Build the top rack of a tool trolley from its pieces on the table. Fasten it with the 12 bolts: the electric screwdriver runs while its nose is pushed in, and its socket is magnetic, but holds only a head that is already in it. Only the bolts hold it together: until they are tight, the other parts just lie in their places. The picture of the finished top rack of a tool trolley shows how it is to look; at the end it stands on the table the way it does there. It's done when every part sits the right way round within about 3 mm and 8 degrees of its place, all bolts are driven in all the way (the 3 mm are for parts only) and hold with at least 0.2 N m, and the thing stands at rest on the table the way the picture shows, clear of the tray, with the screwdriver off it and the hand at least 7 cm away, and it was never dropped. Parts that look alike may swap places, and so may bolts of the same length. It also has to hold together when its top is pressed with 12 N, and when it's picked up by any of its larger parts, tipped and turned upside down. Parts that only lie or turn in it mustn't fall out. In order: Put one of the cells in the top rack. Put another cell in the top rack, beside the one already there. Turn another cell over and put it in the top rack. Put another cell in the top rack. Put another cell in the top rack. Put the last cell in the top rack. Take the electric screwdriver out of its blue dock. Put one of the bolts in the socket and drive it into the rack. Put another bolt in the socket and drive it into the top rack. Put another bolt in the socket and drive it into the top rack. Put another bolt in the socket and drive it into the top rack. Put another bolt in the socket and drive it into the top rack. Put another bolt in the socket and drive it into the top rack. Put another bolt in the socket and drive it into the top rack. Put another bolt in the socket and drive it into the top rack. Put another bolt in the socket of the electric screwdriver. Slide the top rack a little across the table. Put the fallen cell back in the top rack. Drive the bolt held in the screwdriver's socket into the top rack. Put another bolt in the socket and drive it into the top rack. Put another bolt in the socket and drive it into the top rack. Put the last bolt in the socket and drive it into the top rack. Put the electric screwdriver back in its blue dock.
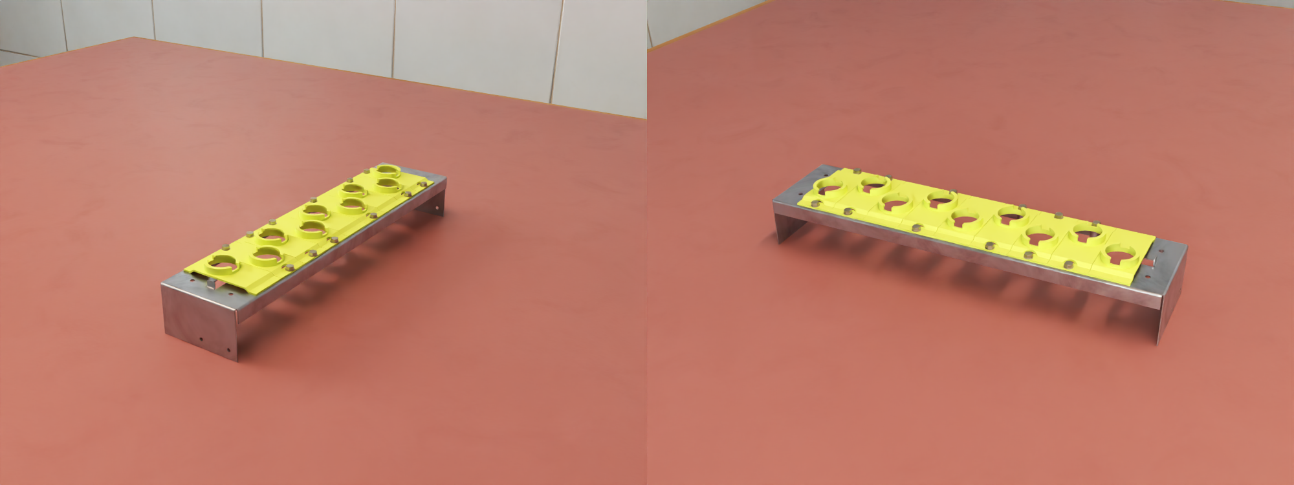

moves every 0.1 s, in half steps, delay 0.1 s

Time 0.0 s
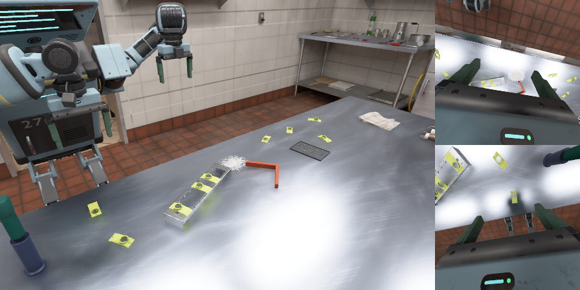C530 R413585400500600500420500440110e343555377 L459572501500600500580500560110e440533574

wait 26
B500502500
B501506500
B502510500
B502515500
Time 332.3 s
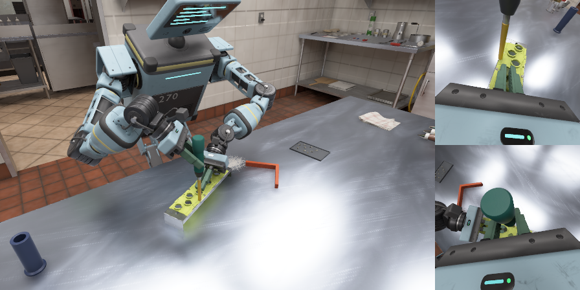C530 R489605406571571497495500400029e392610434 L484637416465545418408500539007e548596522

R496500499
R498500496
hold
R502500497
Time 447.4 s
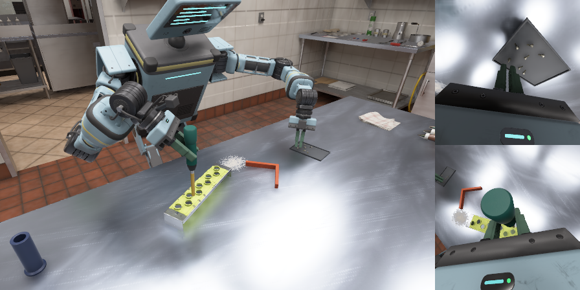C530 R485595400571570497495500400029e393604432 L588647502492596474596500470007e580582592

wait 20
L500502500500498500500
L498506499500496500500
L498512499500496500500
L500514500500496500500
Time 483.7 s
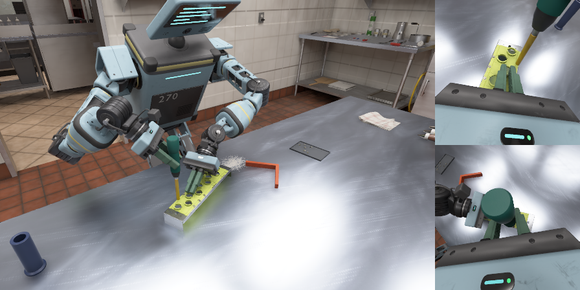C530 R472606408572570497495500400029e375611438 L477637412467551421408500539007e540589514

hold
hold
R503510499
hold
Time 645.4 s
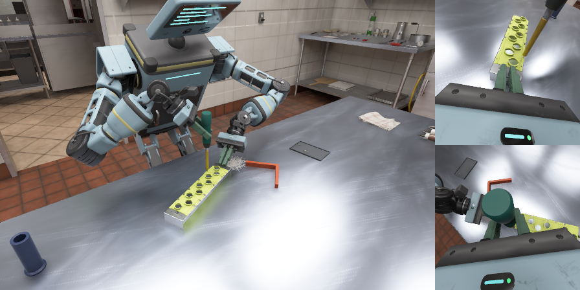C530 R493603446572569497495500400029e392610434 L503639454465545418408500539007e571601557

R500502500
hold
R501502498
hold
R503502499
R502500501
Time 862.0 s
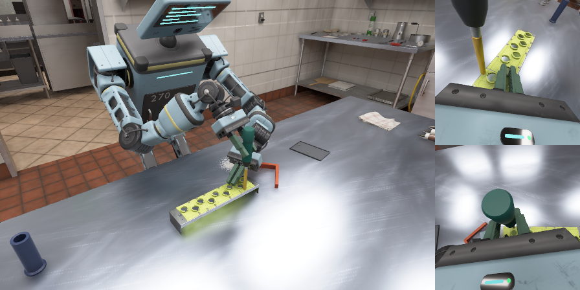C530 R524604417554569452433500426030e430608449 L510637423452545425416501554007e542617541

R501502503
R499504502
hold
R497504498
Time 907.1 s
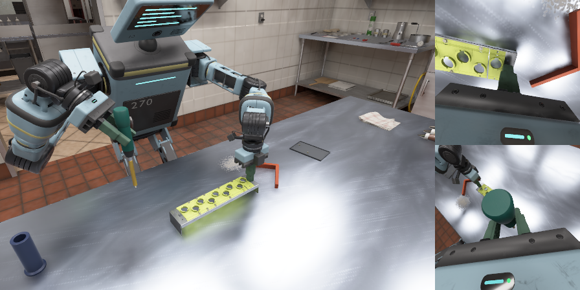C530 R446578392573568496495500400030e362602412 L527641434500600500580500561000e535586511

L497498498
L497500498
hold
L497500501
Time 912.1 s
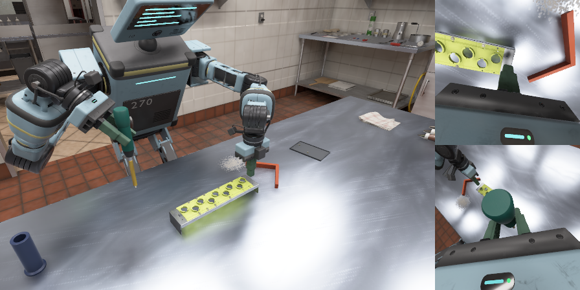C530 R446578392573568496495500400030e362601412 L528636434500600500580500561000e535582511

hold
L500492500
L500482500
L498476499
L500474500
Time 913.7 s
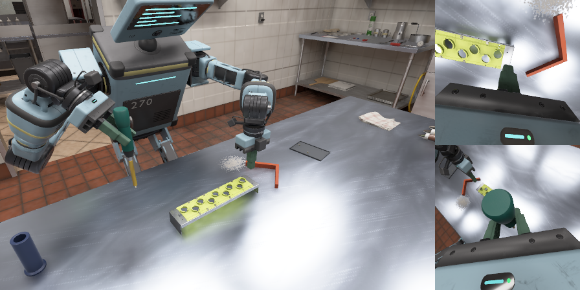C530 R446578392573568496495500400030e363601413 L528628434500600500580500561000e536579511

B493523500
B492528500
B491530500
B491531500
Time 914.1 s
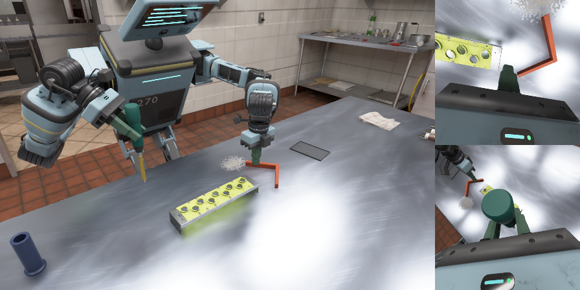C530 R452578400573568496495500400030e368601420 L533628442500600500580500561000e541579518

B491529500
B492525500
B494520500
B497513500
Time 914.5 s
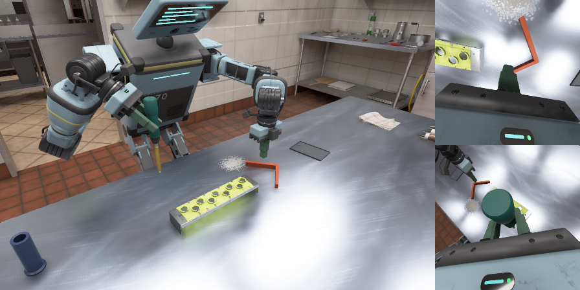C530 R460578411573568496495500400030e376601431 L542628453500600500580500561000e549579529

hold
hold
hold
hold
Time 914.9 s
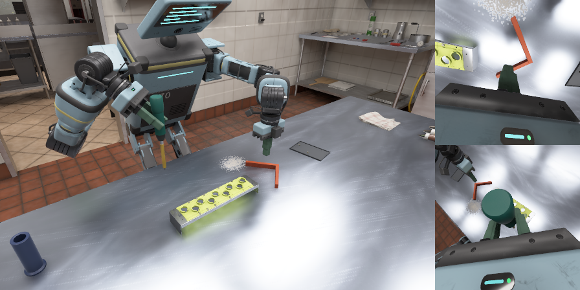C530 R462578413573568496495500400030e378601433 L544628455500600500580500561000e551579532

hold
hold
hold
hold
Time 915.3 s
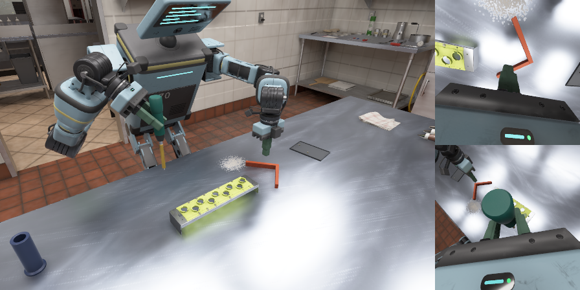C530 R462578413573568496495500400030e378601433 L543628455500600500580500561000e551579531

hold
hold
hold
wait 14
R506500502 L498500499496494502500
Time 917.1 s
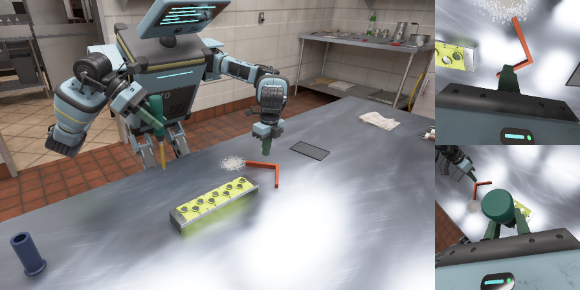C530 R462578413573568496495500400030e378601433 L543628455500600500580500561000e551579532

R518502502 L498500499494486506509
R535504504 L497500498490476508500
R550506507 L494500494487466513500
R562508508 L494500491482456519500
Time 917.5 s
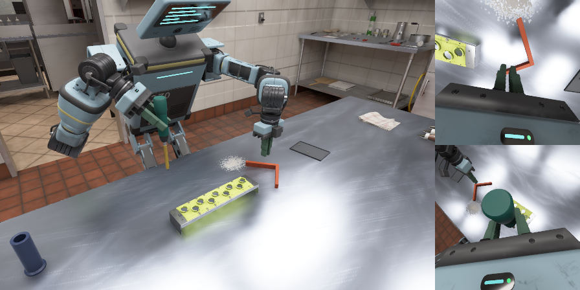C530 R466579413573568496495500400030e381602433 L543628455497600496573505569008e553580534

R569510508 L494500491479446524500
R573512510 L492500490478442529500
R574514511 L492500490481444533500e522530543
R575512509 L491498492483446537500
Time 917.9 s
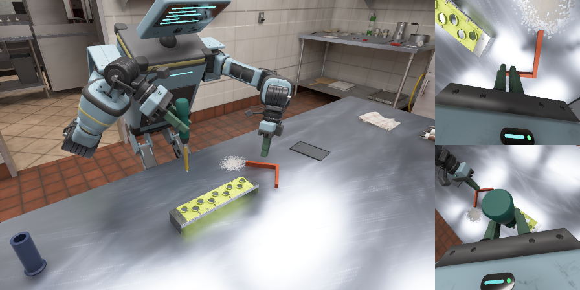C530 R481582415573569496495500400030e392602433 L541628452485596477539527588008e557587541

R574512508 L491498492483446539500
R574510508 L492498490486448539500
R573510510 L493498493489454541500
R571510509 L493496493492456545500
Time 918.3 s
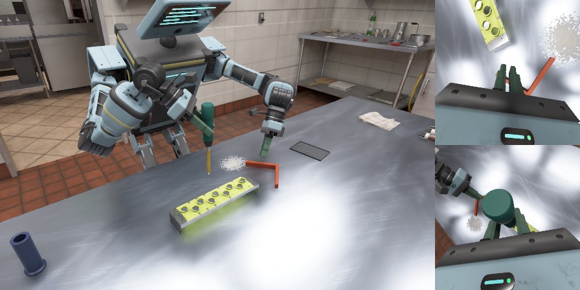C530 R498585417573569497495500400030e405601434 L540628450472586457491542590008e560594550

R568510507 L493498493492454548500
R568510507 L491496492493456550500e499532533
R568512507 L493496493493460553500
R559516506 L493494493496464553500
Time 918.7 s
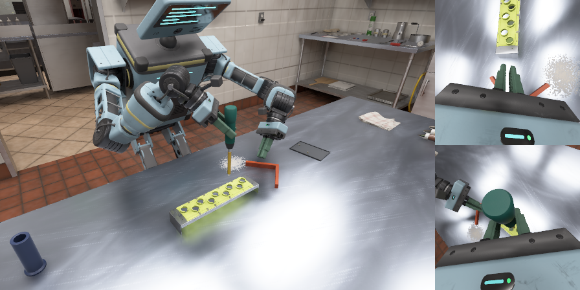C530 R514588418573569497495500400030e416599437 L538627449461571441447535577008e561602557

R544522506 L493500493497468551500
R527528503 L492504487497474544500
R511534502 L488514482499480538500
R503534499 L483526474499486526500
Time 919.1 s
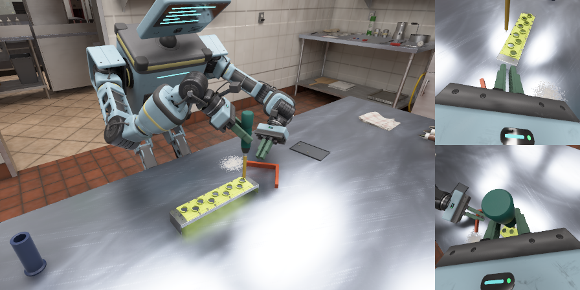C530 R524593419573568496495500400030e423599440 L536627446453553429421511560008e558610562

R501530498 L479538467498492513500
R498524499 L476538464499498504500
R498514499 L476532467
R499506502 L479522469500500500500
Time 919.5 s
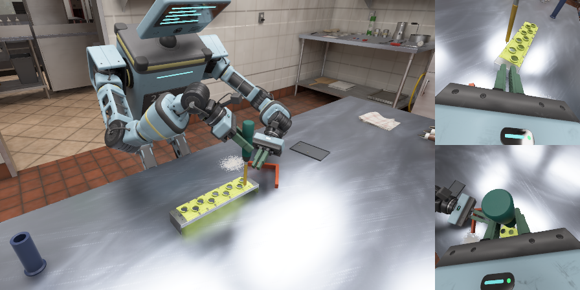C530 R525600419573568496495500400030e422603441 L532634440451546426416500555008e553615557

L482512476
L488504482
R498498499 L493502488
hold
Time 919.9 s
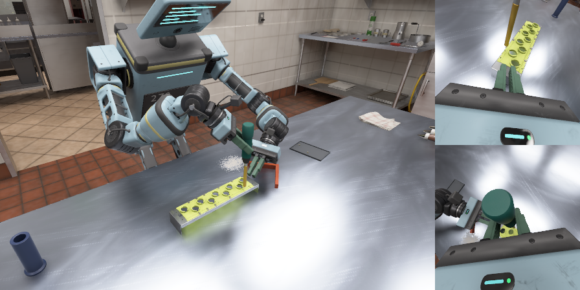C530 R525601419573568496495500400030e421603441 L528637434451546426416500555008e550616552

L498500499
hold
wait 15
L498504499
L499508497
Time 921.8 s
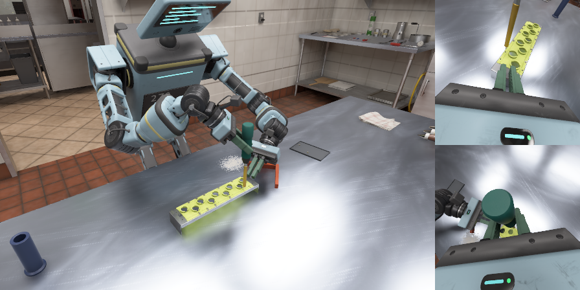C530 R524601419573568496495500400030e421603441 L528637434451546426416500555008e549616551

L499510497
L500510500
L499510502
L499508502
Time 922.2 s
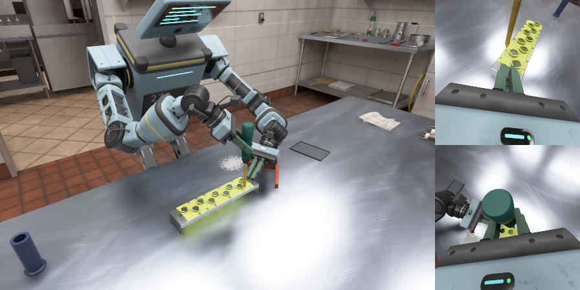C530 R524601419573568496495500400030e421603441 L528639433451546426416500555008e548617551

hold
hold
hold
hold
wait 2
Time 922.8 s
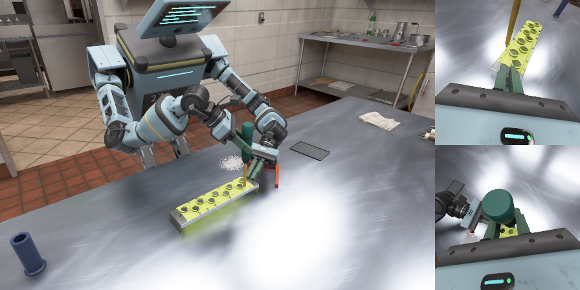C530 R524601419573568496495500400030e421603441 L528639433451545425416500554008e548618551

hold
hold
hold
hold
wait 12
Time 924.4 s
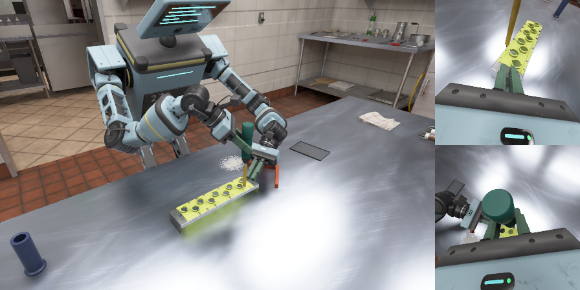C530 R524601419573568496495500400030e421603441 L528639433451545425416500555008e548618551

hold
hold
hold
hold
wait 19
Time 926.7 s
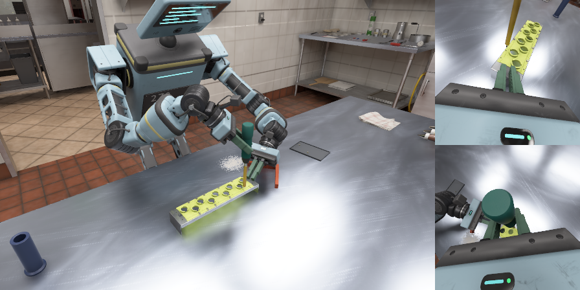C530 R524601419573568496495500400030e421603441 L528639433451545425416500555008e548618551

hold
hold
hold
hold
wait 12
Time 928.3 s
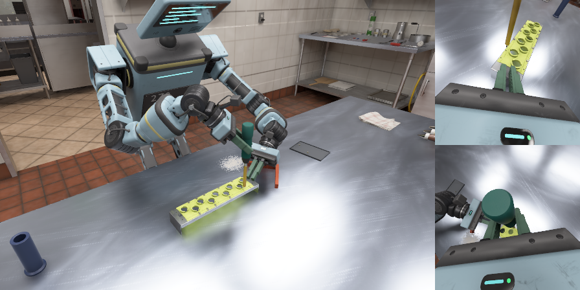C530 R524601419573568496495500400030e421603441 L528639433451545425416500555008e548618551

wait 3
R500500500
R500504500
R499506502
R499508502
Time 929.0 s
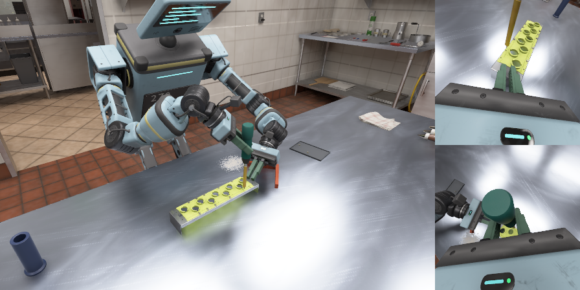C530 R524601419573568496495500400030e421603441 L528639433451545425416500555008e548618551

R500510500
R500508500
R498504499
hold
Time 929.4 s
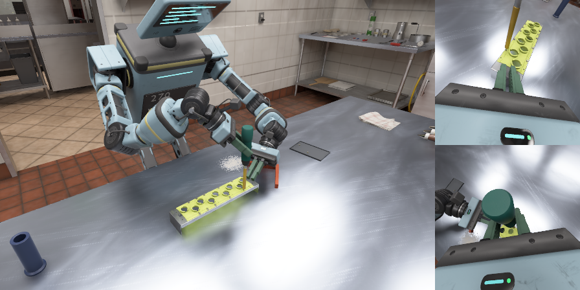C530 R524603419573568496495500400030e421605441 L528639433451545425416500555008e548618551

R500500500
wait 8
R500500500
R500502500
hold
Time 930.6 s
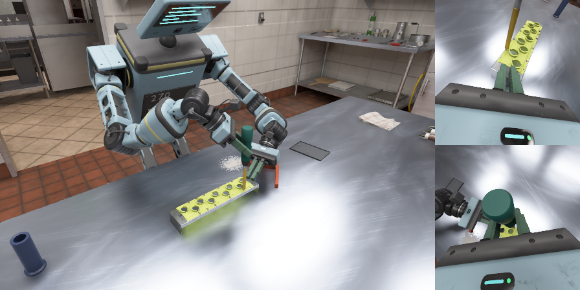C530 R524604420573568496495500400030e421605441 L528639433451545425416500555008e548618551

R501502498
R502502497
R501502498
R501500503500500500500
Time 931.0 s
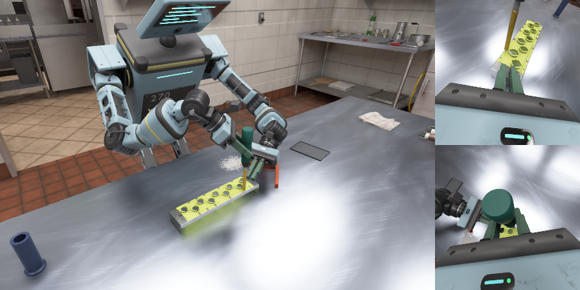C530 R524604419573569497495500400030e421605442 L528639433451545425416500555008e548618551

hold
R499502502
R497502501
R497502498
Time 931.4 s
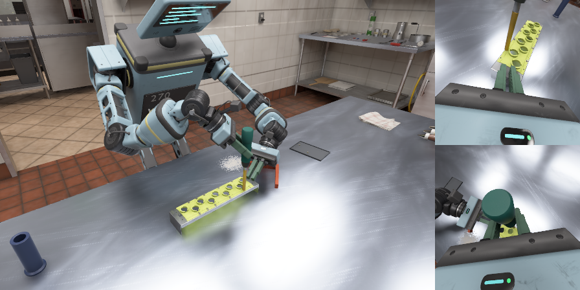C530 R524605420573569496495500400030e421605442 L528639433451545425416500555008e548618551

hold
R501502498
hold
hold
